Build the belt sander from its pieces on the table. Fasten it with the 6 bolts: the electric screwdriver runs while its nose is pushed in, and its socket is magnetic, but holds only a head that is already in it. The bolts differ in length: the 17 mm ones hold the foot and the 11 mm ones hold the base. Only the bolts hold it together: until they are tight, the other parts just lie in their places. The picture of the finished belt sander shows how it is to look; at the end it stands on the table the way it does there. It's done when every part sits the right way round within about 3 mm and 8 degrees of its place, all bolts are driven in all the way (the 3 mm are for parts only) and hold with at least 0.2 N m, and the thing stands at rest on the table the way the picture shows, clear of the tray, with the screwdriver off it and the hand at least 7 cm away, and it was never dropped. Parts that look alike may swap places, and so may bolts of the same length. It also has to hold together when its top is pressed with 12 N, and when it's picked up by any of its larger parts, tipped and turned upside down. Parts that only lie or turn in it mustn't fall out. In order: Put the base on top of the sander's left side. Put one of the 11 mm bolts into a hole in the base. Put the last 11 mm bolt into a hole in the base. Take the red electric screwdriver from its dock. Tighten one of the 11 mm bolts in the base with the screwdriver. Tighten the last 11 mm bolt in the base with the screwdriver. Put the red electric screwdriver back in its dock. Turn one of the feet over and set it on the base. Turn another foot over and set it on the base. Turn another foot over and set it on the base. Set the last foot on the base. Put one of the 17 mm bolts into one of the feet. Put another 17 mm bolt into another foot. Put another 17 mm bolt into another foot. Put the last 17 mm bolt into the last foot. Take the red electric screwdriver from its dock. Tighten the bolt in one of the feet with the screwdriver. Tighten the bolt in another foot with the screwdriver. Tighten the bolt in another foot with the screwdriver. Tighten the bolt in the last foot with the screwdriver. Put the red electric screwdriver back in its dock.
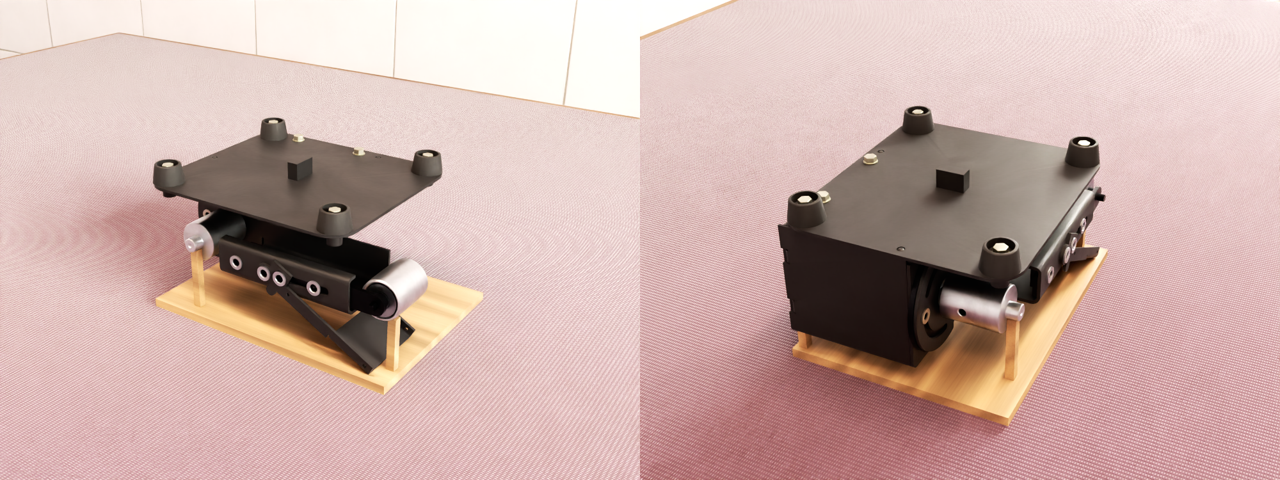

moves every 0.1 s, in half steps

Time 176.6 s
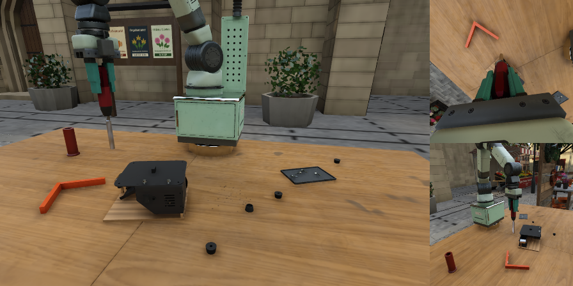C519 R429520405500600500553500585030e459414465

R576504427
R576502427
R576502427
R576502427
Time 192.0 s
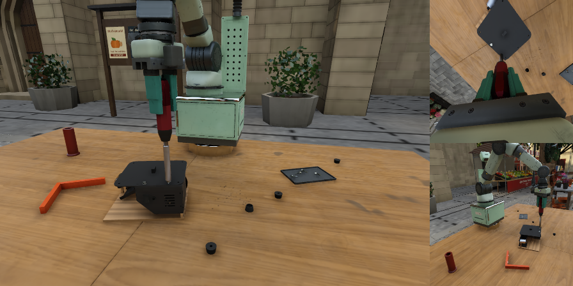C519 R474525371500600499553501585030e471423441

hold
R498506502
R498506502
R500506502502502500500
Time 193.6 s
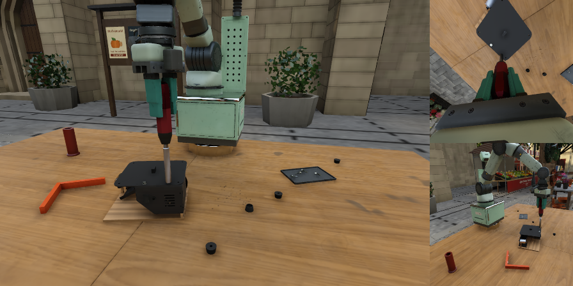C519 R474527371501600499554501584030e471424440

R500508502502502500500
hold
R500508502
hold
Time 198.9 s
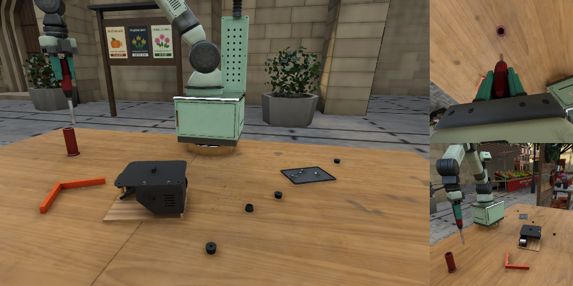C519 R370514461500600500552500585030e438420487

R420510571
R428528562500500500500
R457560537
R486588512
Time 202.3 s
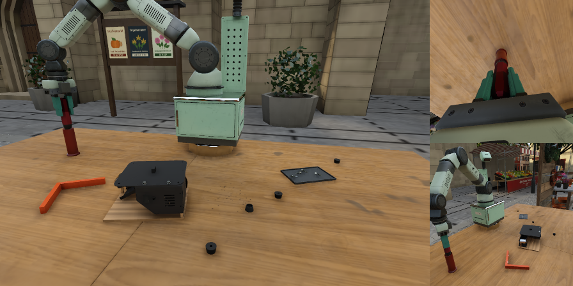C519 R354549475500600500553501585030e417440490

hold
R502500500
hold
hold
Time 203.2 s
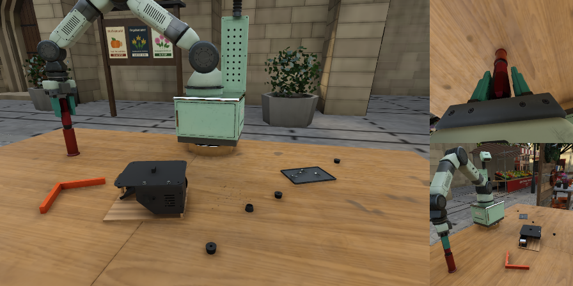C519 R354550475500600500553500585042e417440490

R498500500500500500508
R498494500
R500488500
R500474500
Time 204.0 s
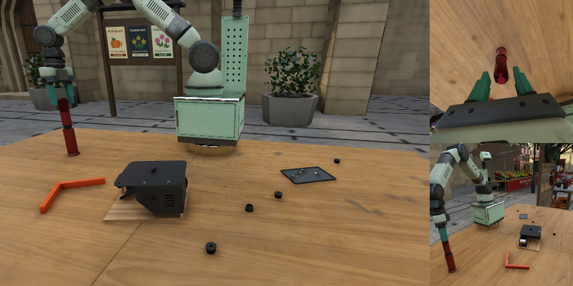C519 R354538475500600500552500585050e421435490

R502442500
R502460498
R502474498
hold
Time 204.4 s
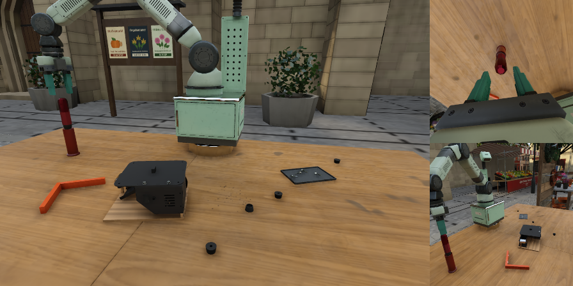C519 R354529475500600500553500585050e424431491

R500494500
hold
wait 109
R500500498500500500490
R506500491
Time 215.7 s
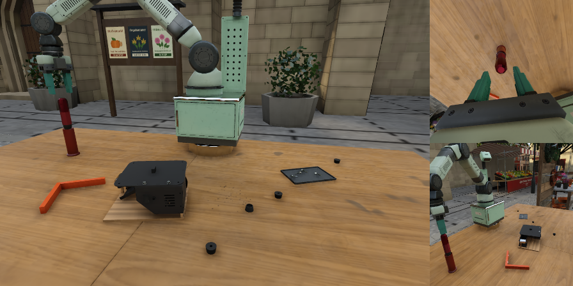C519 R355528475500600500553500585050e425431491

R511498482500498500500
R525496464498496498500
R538496446498494498500
R549494430499492496500
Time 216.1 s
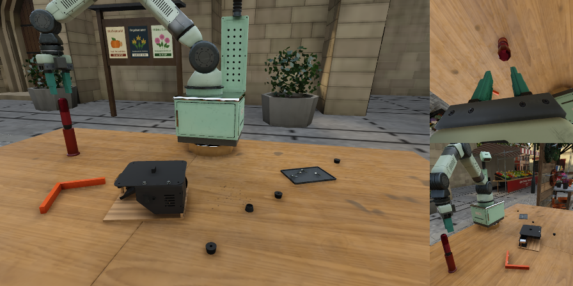C519 R361527467501600499550500587040e427429488

R558492419497490495500
R562492416497490495500
R562492418497490495500
R565492414497490493500
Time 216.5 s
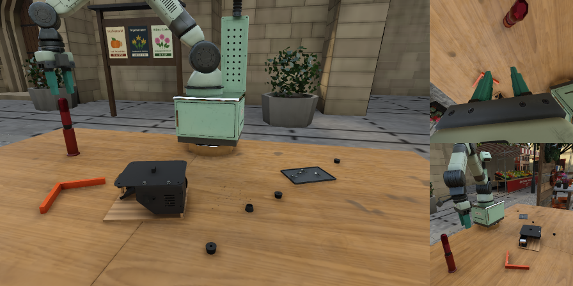C519 R373526450505600497544501590040e432425483

R565490412497490493500
R565492414499490494500
R567496413499490496500
R569500413497490495500
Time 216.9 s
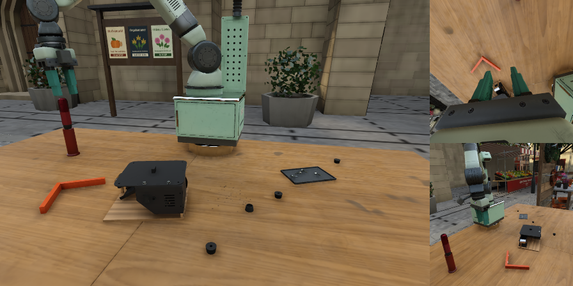C519 R387524432509600497537500593040e437423476

R570502415497490493500
R569504421497490493500
R571508424497490493500
R571514426497490493500
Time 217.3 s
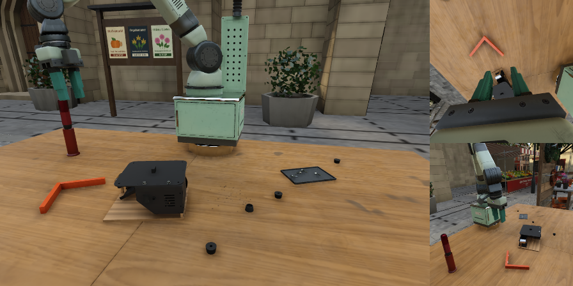C519 R402526416513599496530500595040e440423469

R573518426499490494500
R574518428499490496500
R578520427497490495500
R576520431497490493500
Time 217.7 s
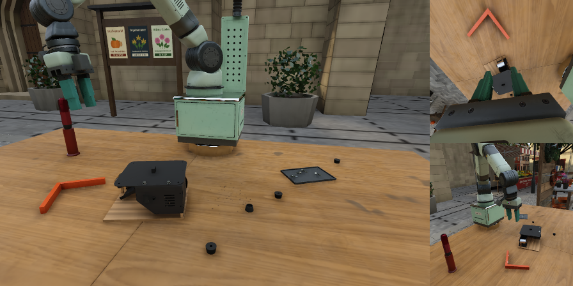C519 R417530401517598496523500597040e442425462

R578522429499490494500
R577524433499490494500
R581528434499490494500
R581530436497492493500
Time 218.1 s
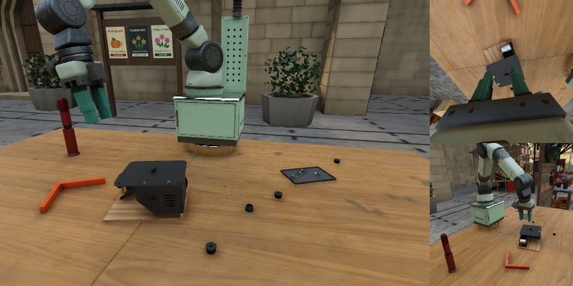C519 R431534389521598497517499598040e443429452

R583534436497492495500
R580542439499492496500
R580548441499492496500
R575552447499492496500
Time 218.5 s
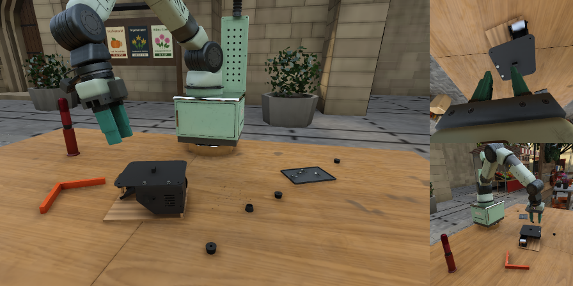C519 R450544375525597497511500599040e446435441

R576556451499492496500
R574556453499492496500
R574554453499492496500
R574552453499494496500
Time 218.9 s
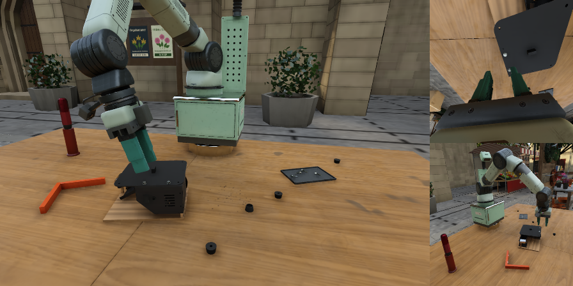C519 R464554366528596499505500600040e449445429

R574550451499494496500
R578552449499492496500
R578552449499492496500
R581554448499492496500
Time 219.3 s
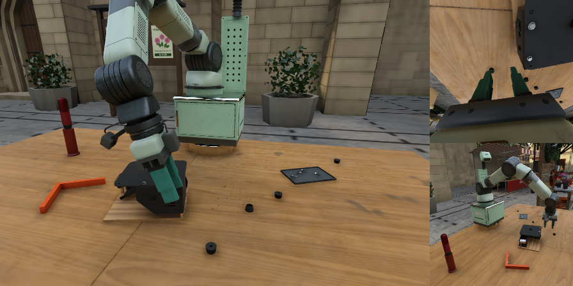C519 R480565356531595500500500600040e456457419

R576552449501494496500
R569546456501494496500
R558540462499494496500
R539528475
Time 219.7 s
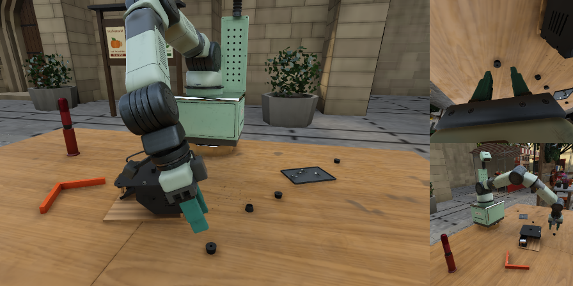C519 R494574347534594502495499600040e464470410

R523516486
R512508492
R503502496
hold
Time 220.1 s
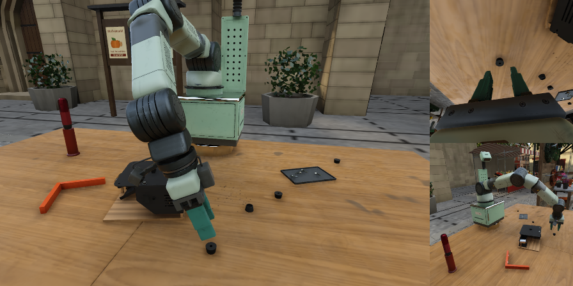C519 R497577345534594502495500600040e466473409

hold
R500500500500498500500
hold
hold
hold
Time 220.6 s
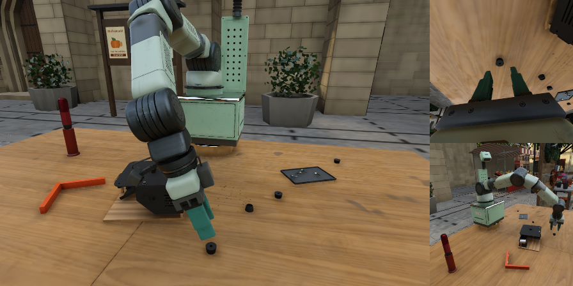C519 R497577345534594502494500600040e466474409

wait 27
R500500500500500500492
R500504500
R500512500
R502526498
R502542498
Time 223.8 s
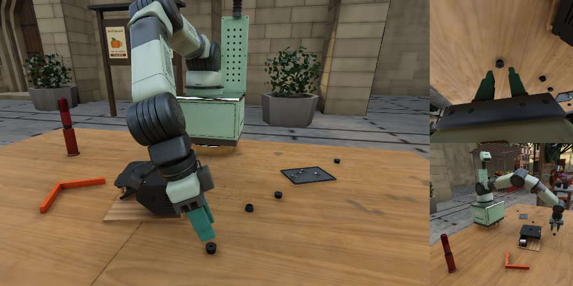C519 R497579345534594502494500600032e466476408

R502548498
R502546498
R502534498
R500522498
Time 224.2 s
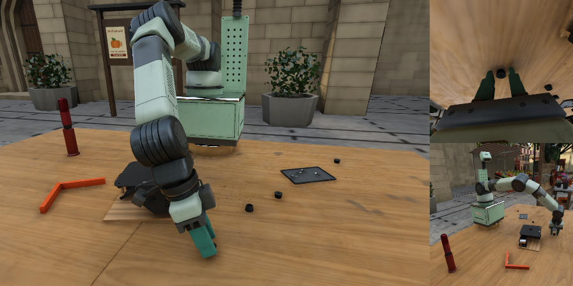C519 R498588344534594502494500600032e467483407

hold
hold
R500500500500500500468
hold
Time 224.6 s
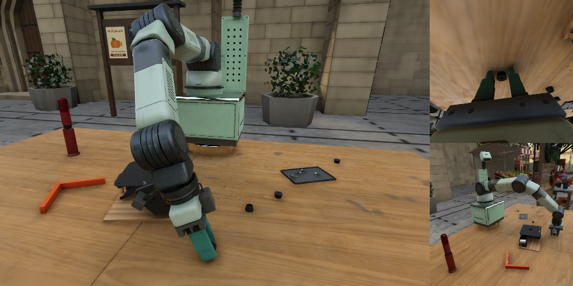C519 R498589344534594502494500600032e467484407

hold
hold
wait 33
R502496500
R502492500
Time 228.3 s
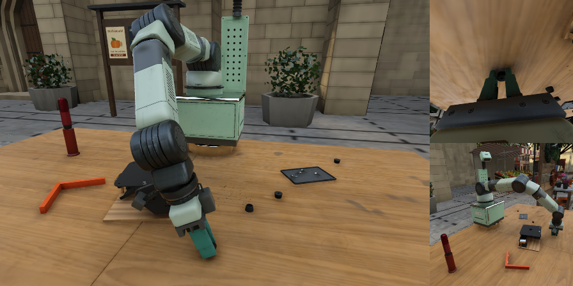C519 R498589344534594502494500600020e467484407

R500486500499500506500
R498484500499498516500
R498486500499494528500
R498492500498494534500
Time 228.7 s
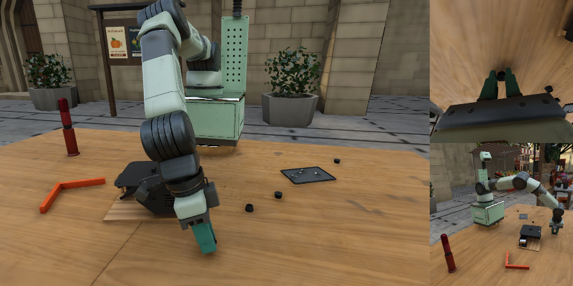C519 R498586344527596502493500600020e472479406

R500496500497492538500
R500498500497492538500
R500498500495492538500
R500500500495494540500
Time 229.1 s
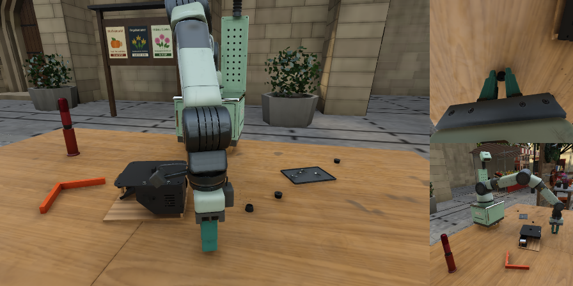C519 R498586344498600500487500599020e488474405

R498500500495494540500
R498498498495494538500
R498498498493492537500
R500498500493492539500
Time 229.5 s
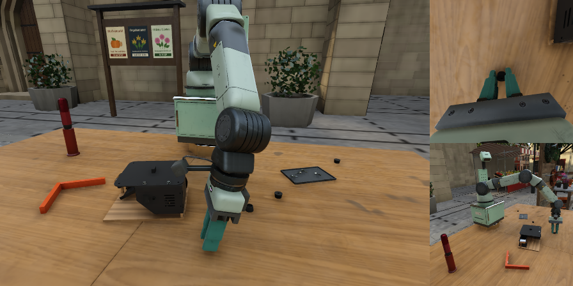C519 R497585344472596495482500598020e505474407

R500498502493492539500
R500498500493494537500
R500498498491494537500
R500498498491492539500
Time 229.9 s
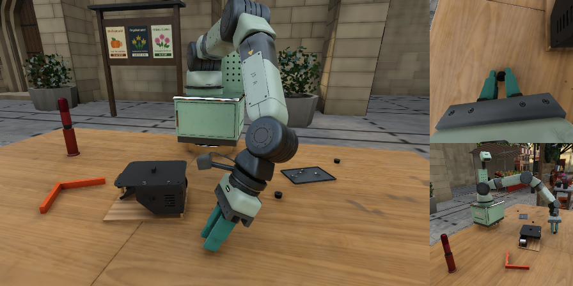C519 R497585344448585488478500597020e520479410

R500498500491492539500e577546524
R500498502491492539500
R500498500489492537500
R500500498489494537500
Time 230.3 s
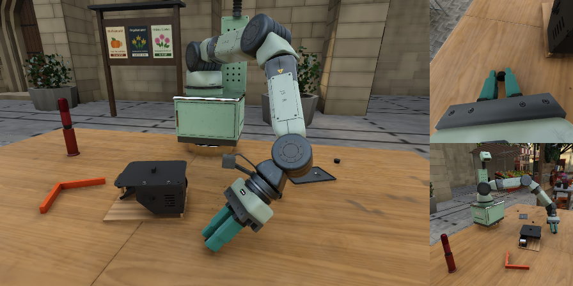C519 R497585344430569480472500596020e534489415

R500504498490494535500
R500510500491494529500
R500512500494496519500
R500514500
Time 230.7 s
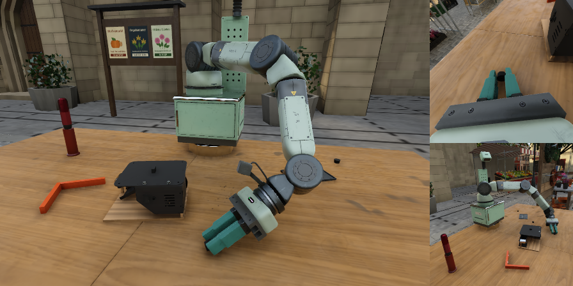C519 R497586344418551473469500595020e540500418

hold
R498504500
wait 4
R500500500500500500515
R500500500500500500514
hold
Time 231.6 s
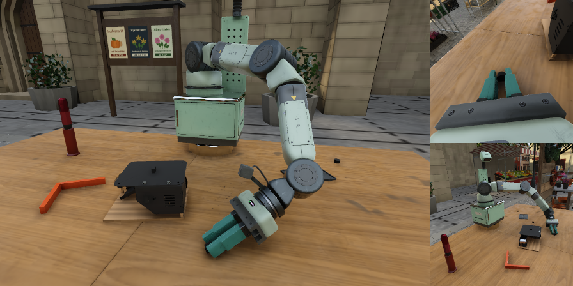C519 R497587344417549473468500595020e540502418

hold
hold
hold
hold
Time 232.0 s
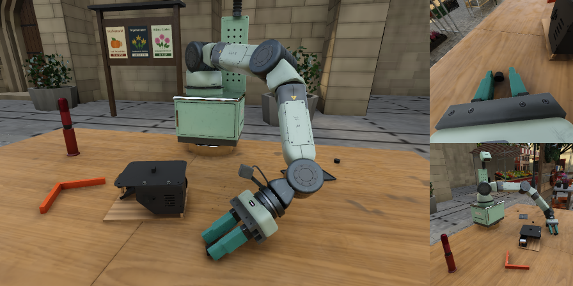C519 R497587344417549473468500595034e540502418

R500502500501500496500
R498502500501500492500
R498502502505500485500
R498502502508500477500
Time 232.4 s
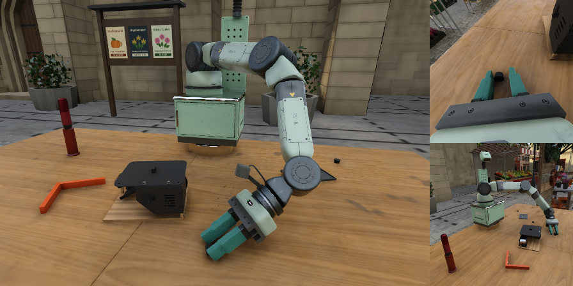C519 R497587344419552473468500595034e539499417

R498502500510500469500
R498502500510500465500
R500504500513500462500
R500504500513500462500
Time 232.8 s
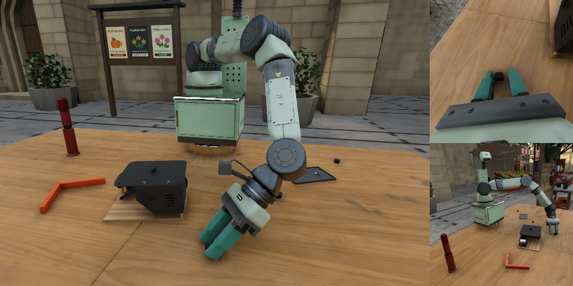C519 R497588344435573478468500595034e531487413

R498504500513500462500
R498504500513500462500
R496504499513500462500
R498504500511500463500
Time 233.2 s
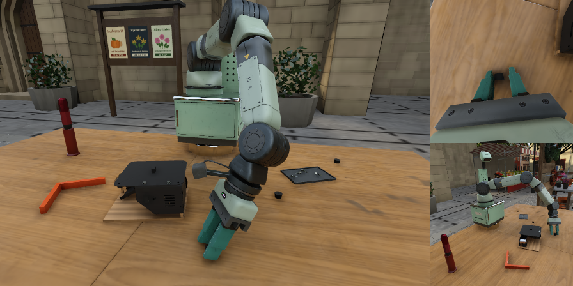C519 R496589344457589486468500595034e515478408

R498502500511500463500
R498502500513500462500
R496502497513500462500
R496502499513500462500
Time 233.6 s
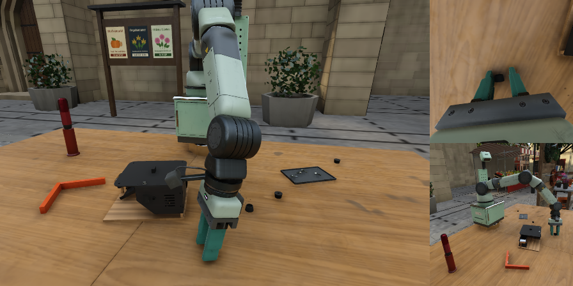C519 R496589343479597493468500595034e496476405

R498504500513500462500
R496504499513500462500
R496504499510500465500
R498502500509500471500
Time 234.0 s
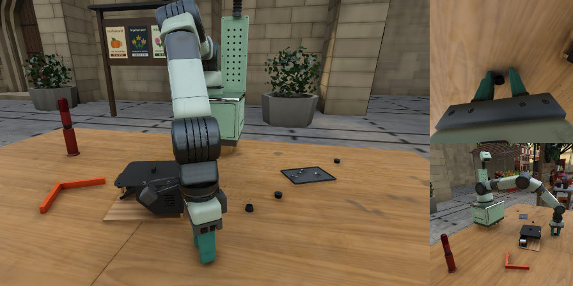C519 R495590343507600502468500595034e479481405

R500502500506500479500
R500502500504500487500
hold
hold
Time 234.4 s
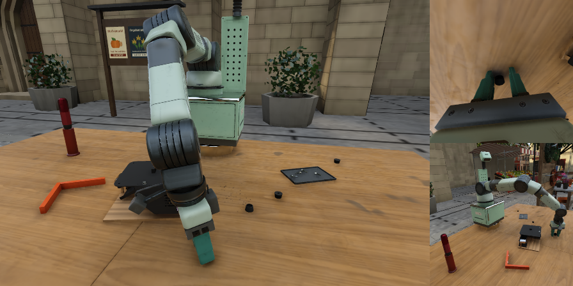C519 R495590343518598506468500595034e474485405

hold
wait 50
R498502498500504500500
R498502498500508500500
R499502496500512500500
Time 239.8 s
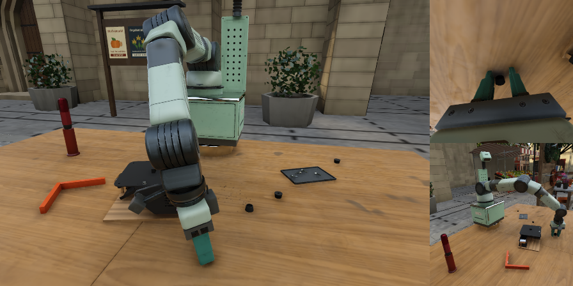C519 R495590343519598506471500596034e474485405

R499502494500514502500
R501502494500512502500
R501502496500508500500
hold
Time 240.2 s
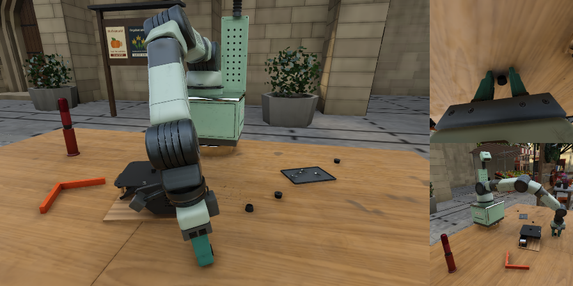C519 R495590342519598504478500598034e474485405

hold
R498502500500500502466
hold
hold
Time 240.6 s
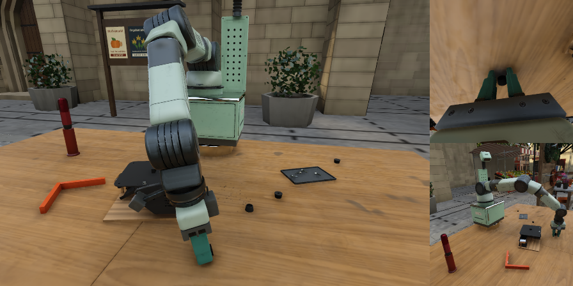C519 R495590342519598504478500598020e474485405

hold
hold
R502502502500500500500
hold
hold
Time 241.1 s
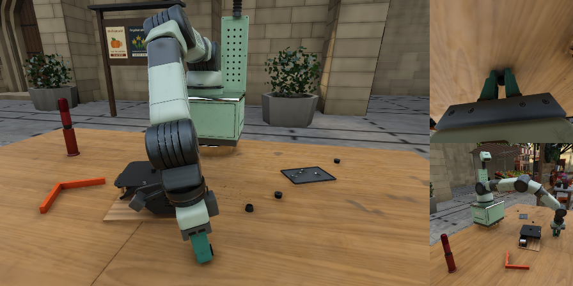C519 R495590342519598504478500598019e474484405

hold
hold
hold
hold
hold
hold
hold
hold
hold
hold
hold
hold
hold
hold
hold
hold
hold
R500502500
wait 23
R500498500
R502494500
R499482504499500506500
R494468509495500515500
